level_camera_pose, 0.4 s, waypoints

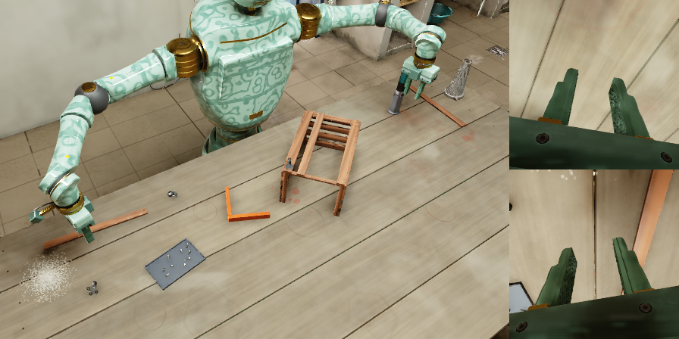R -467 947 667, 0 100 1, -70 -1 71, 39. L 573 863 1222, -1 100 0, 72 0 -69, 34. Base. Camera 1038, 0 72 70, 100 -1 0
R383737417500600501430499571039 L643716555499600500572500431034 B500500500

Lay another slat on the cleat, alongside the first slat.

R374740417500600500455500589039 L666723566500600500600500492039
